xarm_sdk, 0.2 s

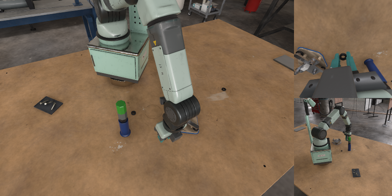R 365 322 68, -12 -12 -99, 70 -72 0, 23. Camera 656 319 605, -65 -16 -75, -27 96 3
arm.set_servo_cartesian([365.2, 322.1, 68.4, 179.7, 9.7, 44.0])
arm.set_gripper_position(207)

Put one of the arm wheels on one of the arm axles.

arm.set_servo_cartesian([326.8, 353.5, 75.8, 179.5, 14.7, 49.5])
arm.set_gripper_position(0)
